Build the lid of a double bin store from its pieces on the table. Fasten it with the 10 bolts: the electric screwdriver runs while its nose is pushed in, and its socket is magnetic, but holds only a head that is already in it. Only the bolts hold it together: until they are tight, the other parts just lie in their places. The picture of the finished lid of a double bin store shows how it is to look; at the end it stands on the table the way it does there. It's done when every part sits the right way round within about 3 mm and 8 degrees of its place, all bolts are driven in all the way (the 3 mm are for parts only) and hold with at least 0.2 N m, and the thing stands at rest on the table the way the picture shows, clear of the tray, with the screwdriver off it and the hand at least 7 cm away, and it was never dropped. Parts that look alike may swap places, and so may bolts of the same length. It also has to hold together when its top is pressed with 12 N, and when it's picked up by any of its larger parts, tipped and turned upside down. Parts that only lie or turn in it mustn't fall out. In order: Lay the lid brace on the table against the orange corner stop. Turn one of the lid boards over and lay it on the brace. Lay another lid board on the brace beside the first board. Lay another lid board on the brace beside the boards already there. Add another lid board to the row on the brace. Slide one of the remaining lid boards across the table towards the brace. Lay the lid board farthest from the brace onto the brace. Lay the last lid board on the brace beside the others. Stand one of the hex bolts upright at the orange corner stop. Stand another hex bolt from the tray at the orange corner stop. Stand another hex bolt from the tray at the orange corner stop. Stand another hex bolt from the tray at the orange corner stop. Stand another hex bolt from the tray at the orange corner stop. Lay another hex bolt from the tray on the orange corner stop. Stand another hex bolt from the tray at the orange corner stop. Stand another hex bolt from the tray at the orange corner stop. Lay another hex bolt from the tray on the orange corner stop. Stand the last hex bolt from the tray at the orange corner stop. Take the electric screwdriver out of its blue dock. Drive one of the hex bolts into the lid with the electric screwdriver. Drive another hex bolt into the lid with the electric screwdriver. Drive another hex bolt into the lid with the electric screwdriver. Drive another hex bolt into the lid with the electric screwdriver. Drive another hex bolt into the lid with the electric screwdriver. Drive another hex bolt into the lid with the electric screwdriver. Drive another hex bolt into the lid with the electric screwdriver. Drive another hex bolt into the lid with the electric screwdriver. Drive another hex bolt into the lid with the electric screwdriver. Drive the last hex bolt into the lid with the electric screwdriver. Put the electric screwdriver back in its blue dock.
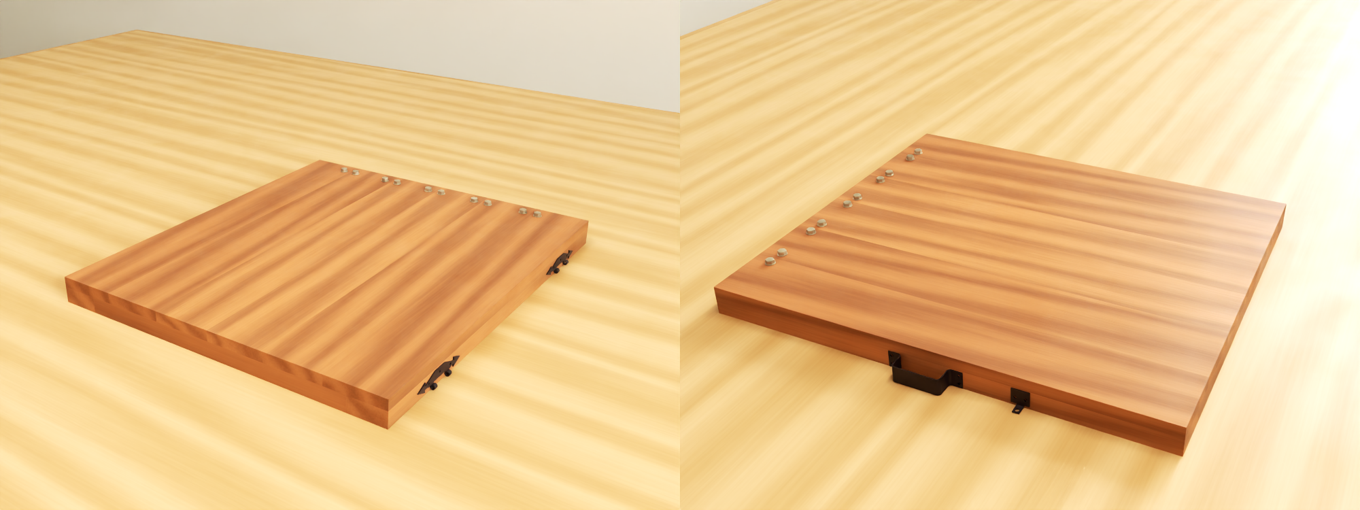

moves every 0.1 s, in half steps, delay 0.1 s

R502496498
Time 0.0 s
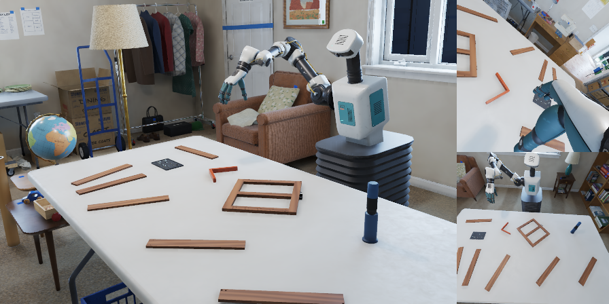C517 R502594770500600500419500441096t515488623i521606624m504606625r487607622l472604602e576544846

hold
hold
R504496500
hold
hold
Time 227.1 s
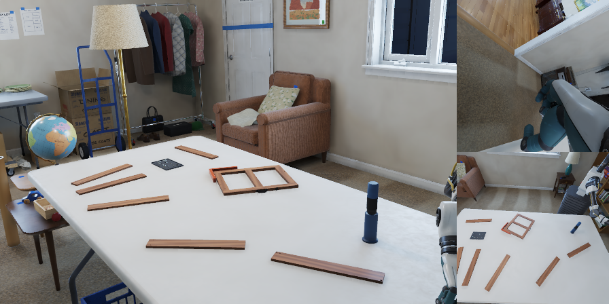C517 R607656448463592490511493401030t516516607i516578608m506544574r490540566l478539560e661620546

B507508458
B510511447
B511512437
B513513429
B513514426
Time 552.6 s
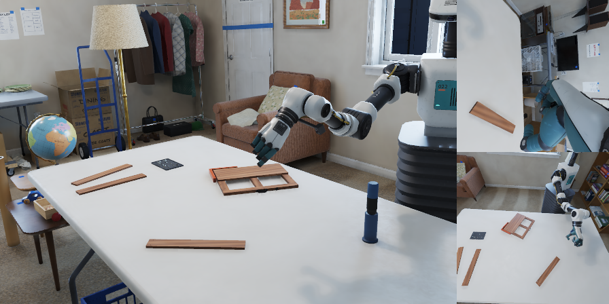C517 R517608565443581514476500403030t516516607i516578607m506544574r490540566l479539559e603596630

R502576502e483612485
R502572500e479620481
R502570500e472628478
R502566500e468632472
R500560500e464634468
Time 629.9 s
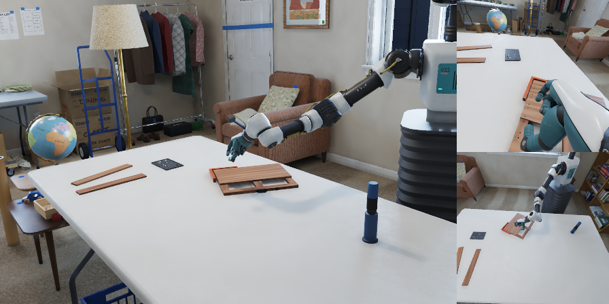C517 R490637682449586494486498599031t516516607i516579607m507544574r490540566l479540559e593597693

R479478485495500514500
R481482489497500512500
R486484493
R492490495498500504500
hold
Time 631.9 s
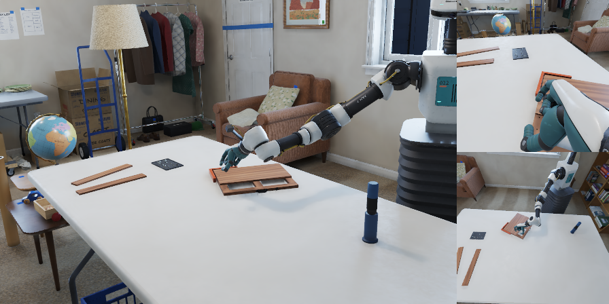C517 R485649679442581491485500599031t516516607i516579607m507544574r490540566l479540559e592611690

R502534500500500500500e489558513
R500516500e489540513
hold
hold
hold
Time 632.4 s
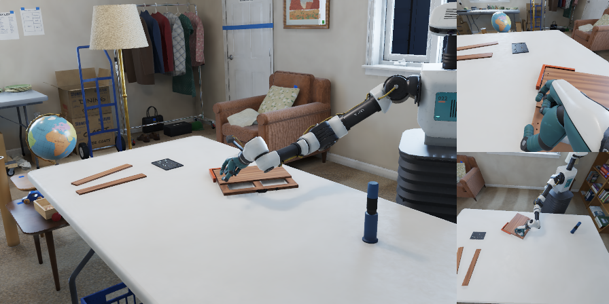C517 R484657679442581492485500599031t516516607i516579607m507544574r490540566l479540559e590619693

hold
hold
hold
hold
hold
hold
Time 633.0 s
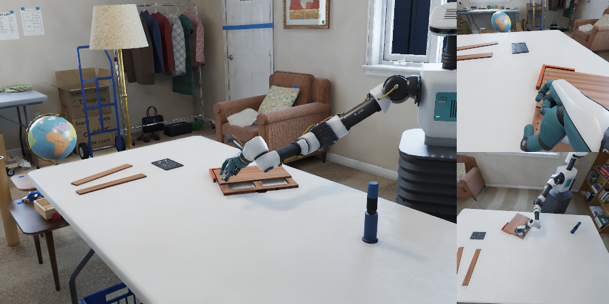C517 R484656679442581492485500599031t516516607i516579607m507544574r490540566l479540559e590619692

B499499500
B498498501
B496496502
B494494503
R504496504 B492492504
B491490505
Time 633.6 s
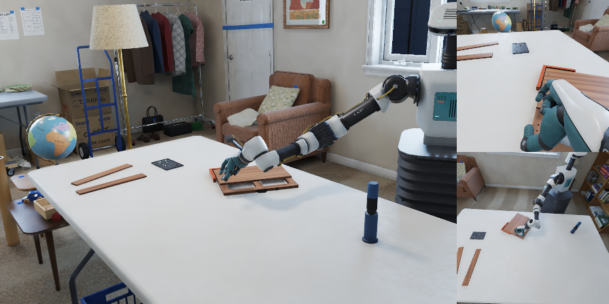C517 R483656680442581491484499599031t516516607i516579607m507544574r490540566l479540559e589619695

B489488506
B487486507
B486484507
B484483508
B482481509
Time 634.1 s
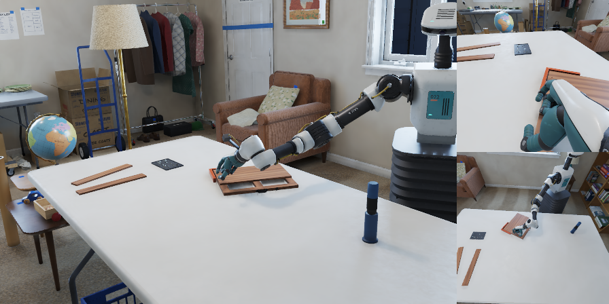C517 R479656684442581490482499598031t516516607i516579607m507544574r490540566l479540559e584619701

B481480510
B480478511
B479476511
B477475512
B475474513
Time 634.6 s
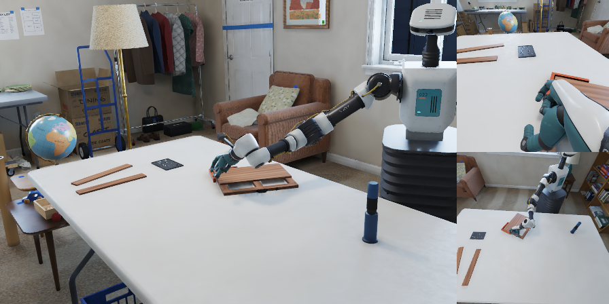C517 R473656689442581488478499598031t516516607i516579607m507544574r490540566l479540559e577619711

B474472513
B473471514
B472470514
B472469515
B471467516
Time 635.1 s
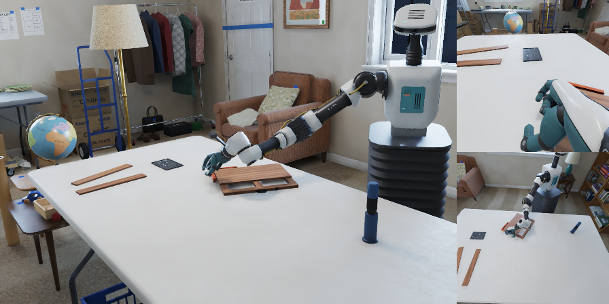C517 R464656697443581485473499596031t516516607i516579607m507544574r490540566l479540559e566619724

B469466516
B469466516
B468465517
B468465517
B467465517
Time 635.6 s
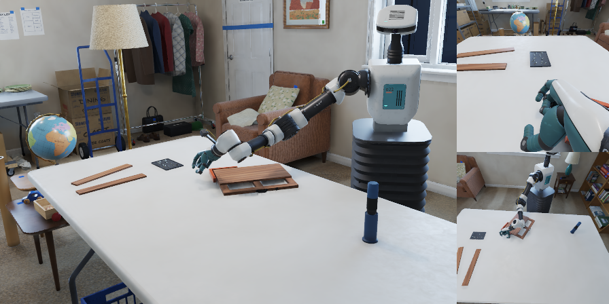C517 R453656704444581481468500595031t516516607i516579607m507544574r490540566l479540559e553619738

B467464517
B467463517
B466463518
B466463518
B466463518
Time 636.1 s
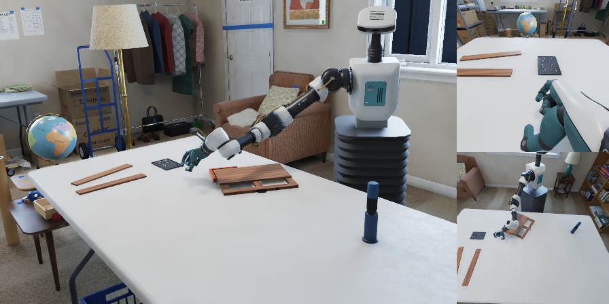C517 R441657711446581478461500592031t516516607i516579607m507544574r490540566l479540559e539619752

B467463517
B467463517
B467464518
B467464518
B467465517
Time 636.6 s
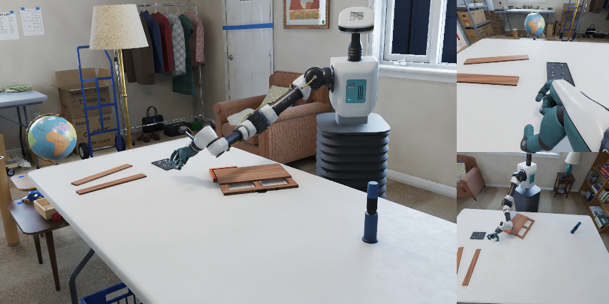C517 R428657718447581474455500589031t516516607i516579607m507544574r490540566l479540559e523619765

B468465516
B469466516
B469466516
B470467516
B471469515
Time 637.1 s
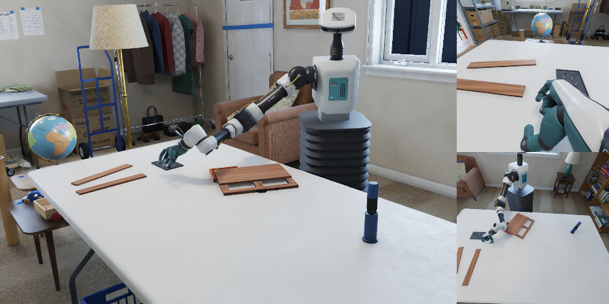C517 R414656724449581471450500586031t516516607i516579607m507544574r490540566l479540559e508619776

B472470515
B473471514
B474471514
B475472513
B476474512
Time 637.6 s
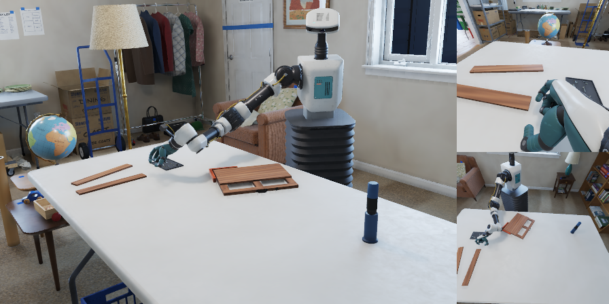C517 R405656728450581468445499584031t516516607i516579607m507544574r490540566l479540559e494619785

B478476511
B479478511
B481479510
B482480510
B484482509
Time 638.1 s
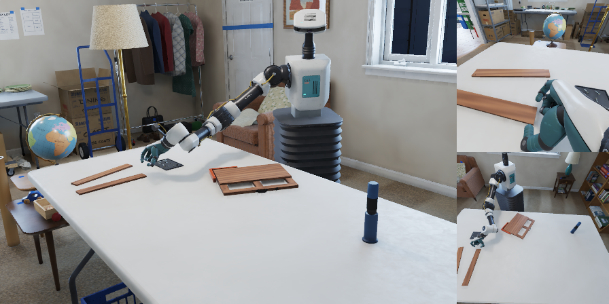C517 R396656731452581466442499582031t516516607i516579607m507544574r490540566l479540559e483619791

B485484508
B486486507
B488488506
B490490505
B492491504
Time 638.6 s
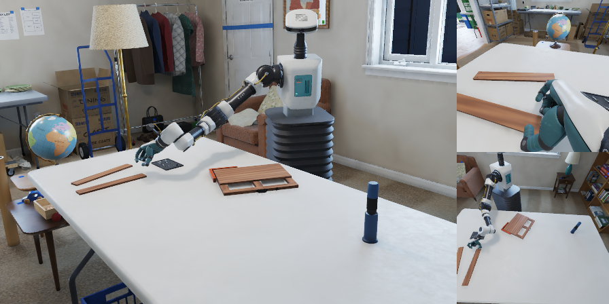C517 R391656732453581465440500580031t516516607i516579607m507544574r490540566l479540559e477619795

B494493503
B495495502
B497497502
hold
hold
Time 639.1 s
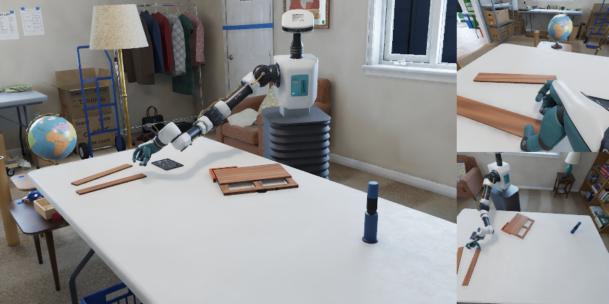C517 R388656733453581464439500579031t516516607i516579607m507544574r490540566l479540559e474619796

hold
hold
hold
hold
hold
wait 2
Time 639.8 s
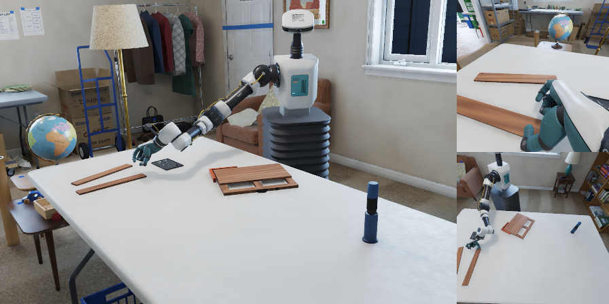C517 R389656733453581465439499579031t516516607i516579607m507544574r490540566l479540559e474619796

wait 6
R506494498
R511490491
R517490485500498500500
R517492483
R515496485498498500500
R511500491
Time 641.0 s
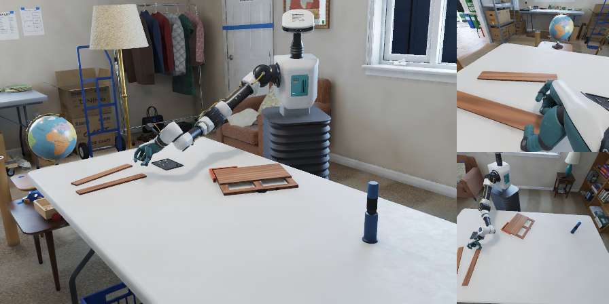C517 R391656729453581464438500579031t516516607i516579607m507544574r490540566l479540559e476620793

R508500497
R506498500
hold
hold
hold
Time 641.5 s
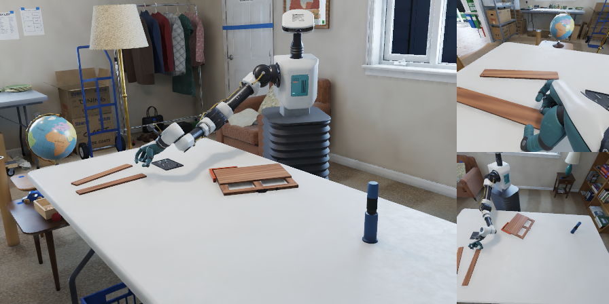C517 R392656728454581463438500579031t516516607i516579607m507544574r490540566l479540559e477621792

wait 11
R502494504
R500490504
R500492504
R502498504
hold
hold
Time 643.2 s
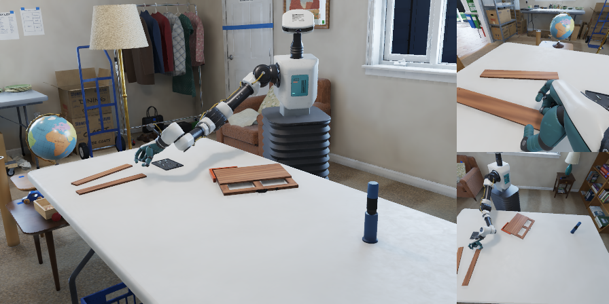C517 R392656728454581463438500579031t516516607i516579607m507544574r490540566l479540559e477620792

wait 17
R502496504
R498506504
R492516507
R487530509
R483538511
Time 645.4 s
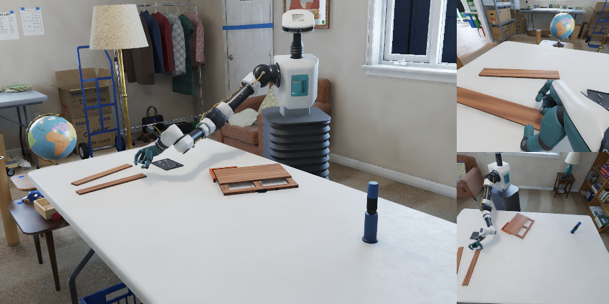C517 R390660729454581463438500579031t516516607i516579607m507544574r490540566l479540559e478621791

R487540509
R490536507
R496530506
R498524506
R502516504
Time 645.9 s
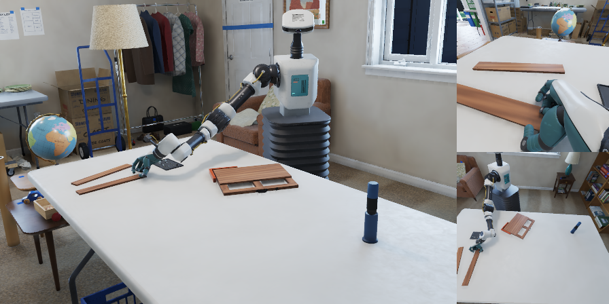C517 R387670729454581464438500579031t516516607i516579607m507544574r490540566l479540559e482621785

R504510504
R504512504500500500500
Rr501500501
hold
Rm500500501l500499501
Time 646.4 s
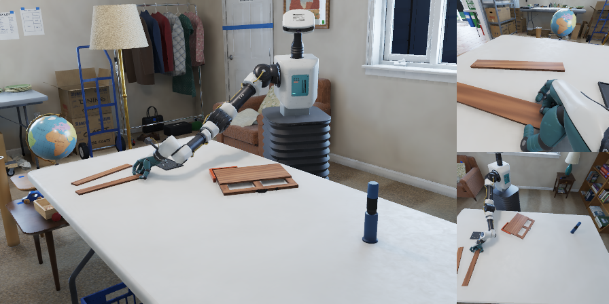C517 R387671730453581464438499579031t516515607i516579607m506544574r491540566l479539560e483620783

Rr500500501
Rm499499502
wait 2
R502500502t500501500i500498500m501500500
R502498502t500505499i500495499m501501498r500500498l500501499
Rt500509499i501491498m501500497r500500497l501500497
R502496502t501512498i502490497m500500497l501500497
Rt501508499i501495499m500500497r500500497l501500497
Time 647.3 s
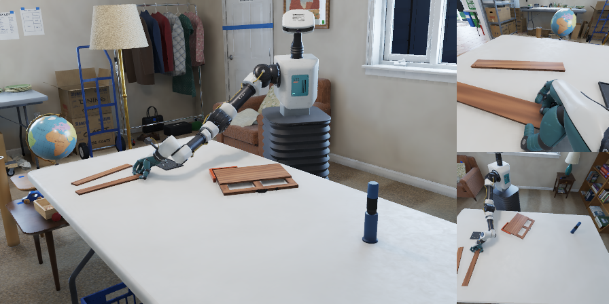C517 R387671730454581464438499579025t516518607i517573606m506543572r491540564l480539558e482621784

Rt501510498i501494498m500500497r500500497l500500497
Rm500500497
R502494504t501512497i501490498m500500497r499500497l500500498
Rm500500497l500501498
R502496506m500500497r500500497l500501498
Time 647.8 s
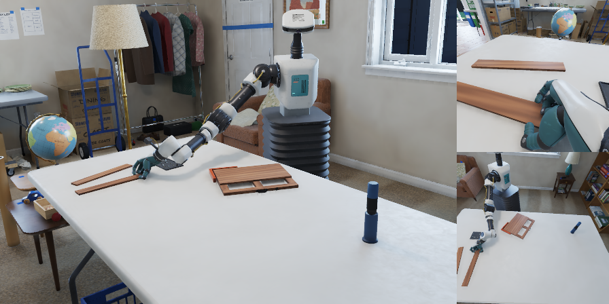C517 R387671729453581464438499579024t517519607i517574607m506544567r490540560l479539554e482621784

Rm500500497r500501497l500501498
Rm500500497l500501498
Rm500501498r500501498
Rm500501498r500501498l500501499
hold
Rr499501499
Rt500512496r499501499l500501500
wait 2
Rr500501500
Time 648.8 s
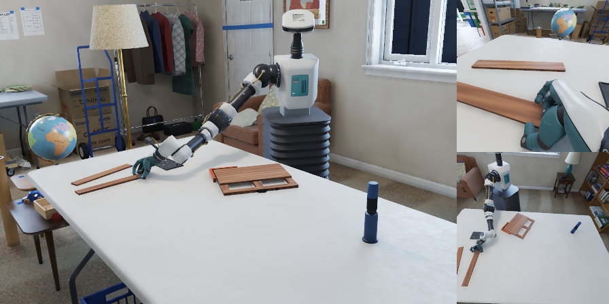C517 R387671730453581464438499579025t517519607i517574607m506545563r490543556l478542551e482621784

hold
R504496504
R510496501500496500500i501489497
R522494499500490498500t500511497
R536494494498482498500
R547492489498474500500i502489496
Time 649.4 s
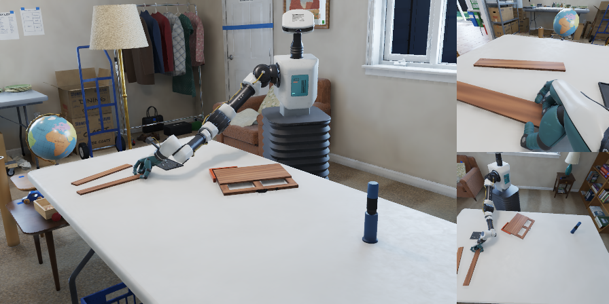C517 R391671729456581461434500575025t517520607i516574607m506545563r490543556l478542551e480624791

R553492484500470500500
R555490480500470500500
R557492478500470500500
R559494480500470500500
R557494482500470498500
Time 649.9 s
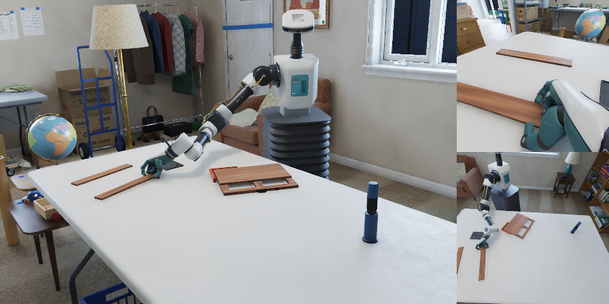C517 R405670723467581452417499556025t517519607i517574607m506545563r490543556l478542551e476627806

R555494482500470498500
R555496482500468500500
R557496482498468500500
R559494482500470500500
R557494482500470498500
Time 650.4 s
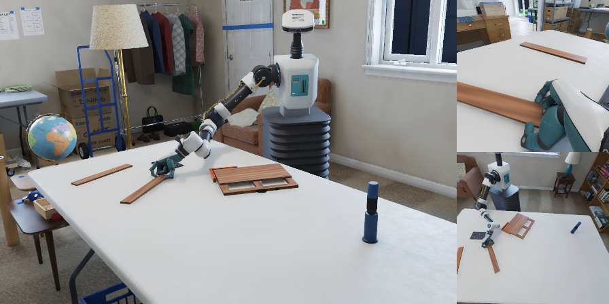C517 R419670718481581445405500532025t517519607i517574607m506545563r490543556l478542551e473626815

R555496480500470500500
R555498480500468500500
R557498480500470500500
R557496482500470500500t499511497
R555496484498472500500
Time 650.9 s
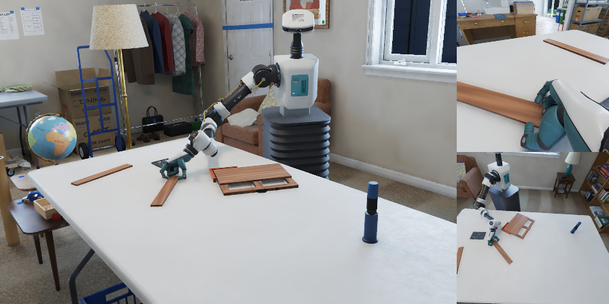C517 R434670713495581442400499507025t517519607i517574607m506545563r490543556l478542551e473625820

R551496485498474498500
R541498485500478498500
R533500488500482500500
R527500490500486500500
R522498495500488500500
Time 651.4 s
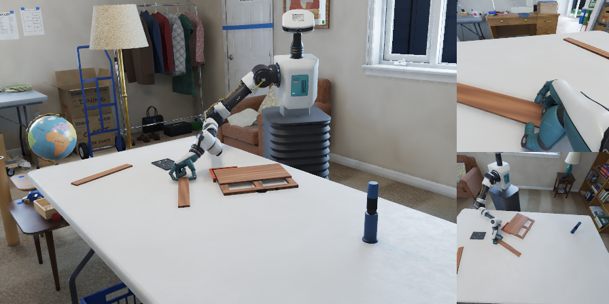C517 R444671710506581442401500489025t516519607i517574607m506545563r490543556l478542551e473626821

R512496497
hold
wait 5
Rt500509498i501491497
Rt500503499i500496499
Rt499499500i500501500
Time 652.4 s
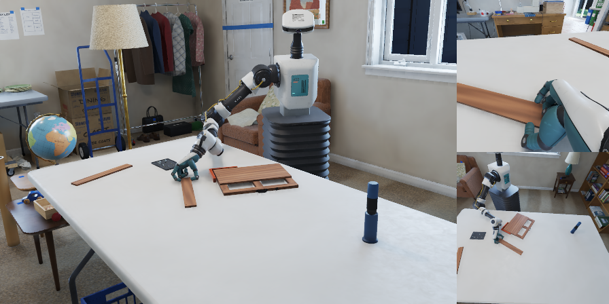C517 R445671709508581442401500486025t516519607i516574607m506545563r490543556l478542551e473626822

Rt498497501i500503500
Rt499497501i500504500
hold
Rt501499500m500499503r500498502l500499502
Rm500499506r500498504l500499503
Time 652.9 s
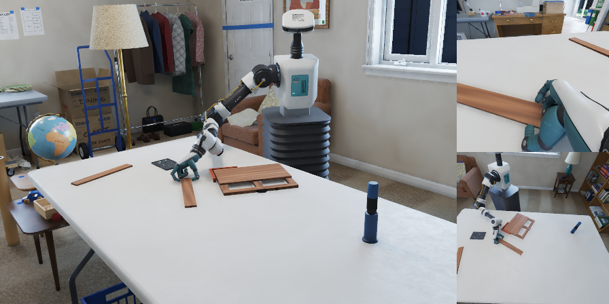C517 R445670709508581442401500486030t515516608i516578607m506544563r490543556l478542551e473626822

Rr500498507l501498506
Rt501499499m500500506l500499503
Rm500500506r500499504
Rr500500502l500500502
Rr500500502
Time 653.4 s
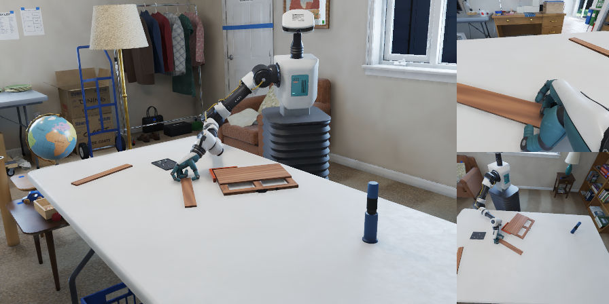C517 R445670709508581442401500486030t516515607i516578607m506543573r490540564l478540557e473626822

hold
hold
Rl501499501
hold
hold
hold
Rr500500501l500500501
Rm500500501
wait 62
R502492500
R502488500
R502484500
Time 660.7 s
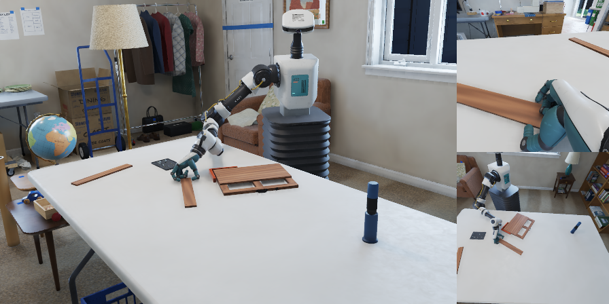C517 R445670709508581442401500486030t516515607i516578607m506544574r490541566l479539560e473626821

R502482502
R502478502
R500472500
R500464496
R497458488500504500500
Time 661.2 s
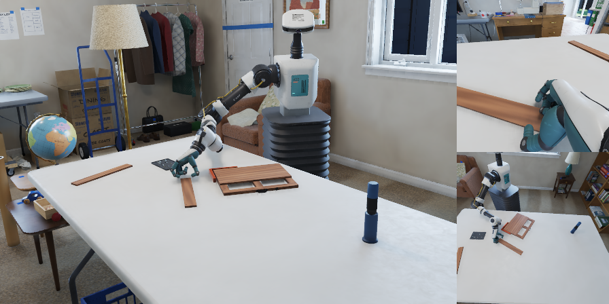C517 R445664709508581442401500486030t516515607i516578607m506544574r490541566l479539560e469621821

R492454472500512500500
R485456457500522500500
R480466447500530500500
R482478443500536500500
R486488445500536500500
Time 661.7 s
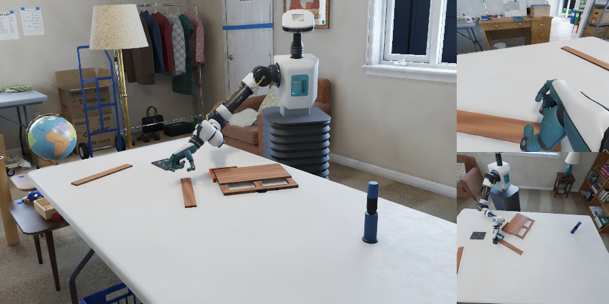C517 R440656698497581441400501506030t516515607i516578607m506544574r490541566l479539560e481631804

R489492449500534502500
R487496455500532502500
R487498461500530502500
R490500467500524502500
R492500472500520502500
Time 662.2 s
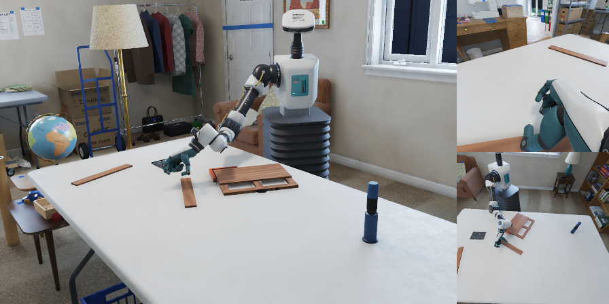C517 R437656686482581445405500531030t516515607i516578607m506544574r490541566l479539560e497631781

R492500476498518500500
R495498478498514500500
R495496484500510502500
R497496490
R498496496
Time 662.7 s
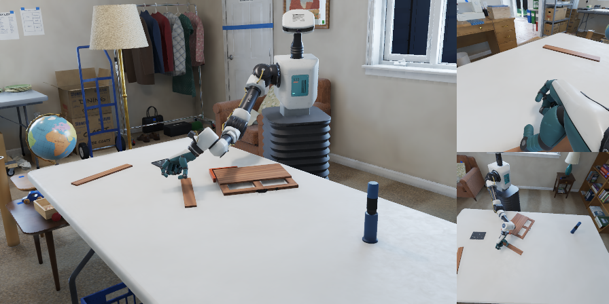C517 R435657681476581447409500541030t516515607i516578607m506544574r490541566l479539560e502626770

hold
hold
hold
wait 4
B496497497
B490492492
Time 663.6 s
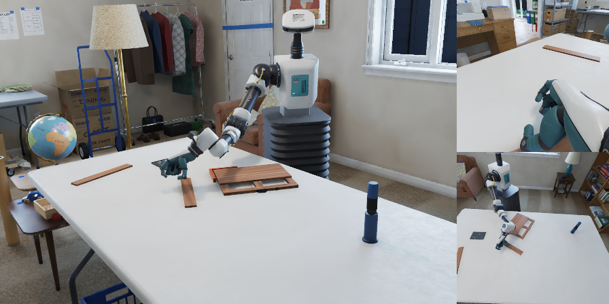C517 R433657682475581447409499542030t516515607i516578607m506544574r490541566l479539560e502626771

B484487488
B478482483
B473478479
B468474475
B465472473
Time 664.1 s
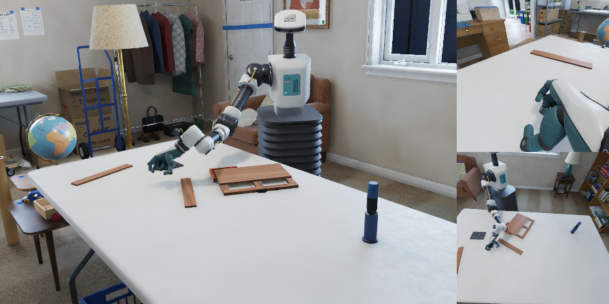C517 R412657703472581449412500547030t516515607i516578607m506544574r490541566l479539560e486626788

B462470471
B462470470
B462470471
B464471472
B466473474
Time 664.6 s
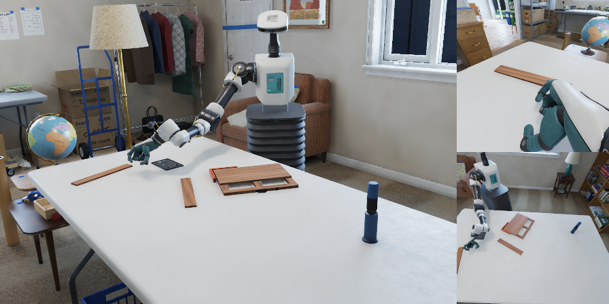C517 R382657742467581452417500556030t516515607i516578607m506544574r490541566l479539560e464626817

B470476476
B474479480
B480484484
B486489489
B493494494
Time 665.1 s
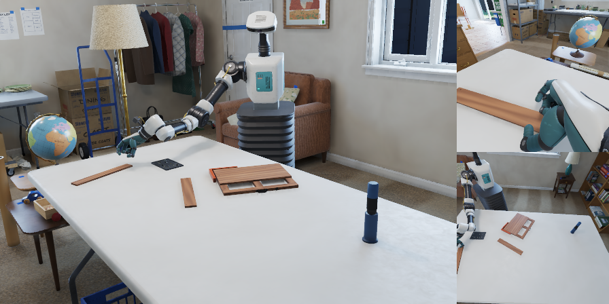C517 R364657768464581454421500562030t516515607i516578607m506544574r490541566l479539560e452626837

hold
hold
hold
hold
hold
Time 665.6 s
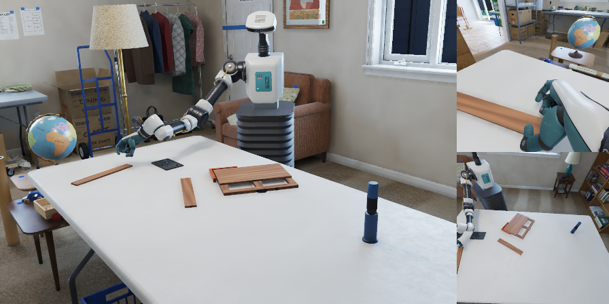C517 R364657768463581454422499562030t516515607i516578607m506544574r490541566l479539560e452626838

hold
hold
hold
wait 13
R502490500
R502486498
